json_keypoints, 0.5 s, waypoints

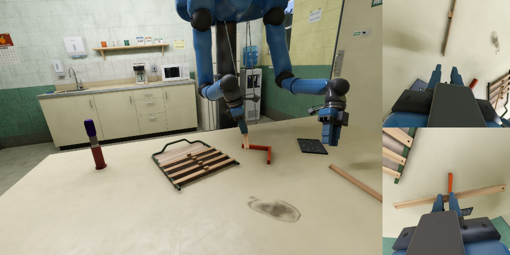R 431 -136 108, 3 31 -95, -90 41 11, 17. L 625 121 86, 38 -39 -84, -4 -91 40, 26. Base. Camera 1150 -503 412, -93 16 -33, 20 98 -8
{"right": {"points": [427.7, -172.5, 221.7, 447.3, -143.2, 105.6, 414.2, -128.0, 109.6]}, "left": {"points": [579.5, 167.2, 186.7, 623.8, 99.5, 95.2, 625.7, 141.6, 76.6]}, "base": [0.0, 0.0, 0.000]}

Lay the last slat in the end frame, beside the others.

{"right": {"points": [394.5, -330.9, 197.5, 404.5, -326.3, 77.6, 393.2, -309.9, 78.9]}, "left": {"points": [631.1, 103.5, 171.7, 689.4, 73.7, 68.3, 693.5, 121.6, 67.9]}, "base": [0.0, 0.1, 0.000]}
